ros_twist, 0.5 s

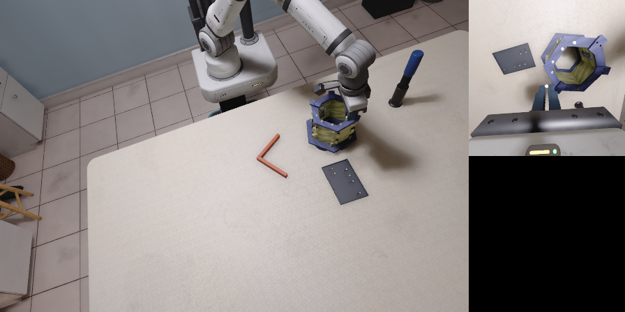R 577 310 200, 1 11 -99, -99 13 0, 6. Base. Camera 1062 -42 937, -53 -2 -85, 23 96 -17

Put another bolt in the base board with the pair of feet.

twist: {linear: {x: -0.168, y: 0.093, z: -0.027}, angular: {x: -0.80, y: 0.04, z: -0.15}}
gripper: {position: 0.000}
cmd_vel: {linear: {x: 0.000, y: 0.000}, angular: {z: 0.000}}
